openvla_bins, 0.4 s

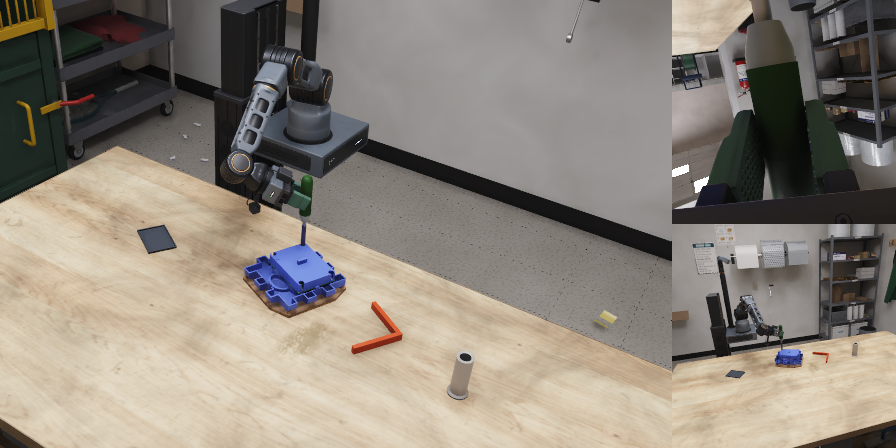R -81 -65 1898, 87 40 28, -1 -55 83, 30. Base. Camera 1964, 8 -83 -55

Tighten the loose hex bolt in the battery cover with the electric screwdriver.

128 126 127 128 128 128 1 128 128 128
